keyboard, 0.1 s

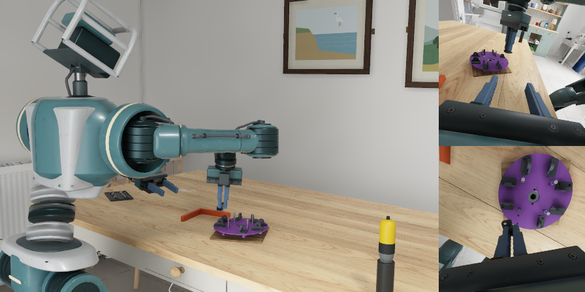R 10 428 1635, -7 100 7, 100 7 -2, 6. L -178 418 1775, 70 26 -66, -68 -1 -73, 54. Base. Camera 543, 0 14 99, 100 0 0

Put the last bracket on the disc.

R> d5 f3 s3 k1 e5 l1 x6
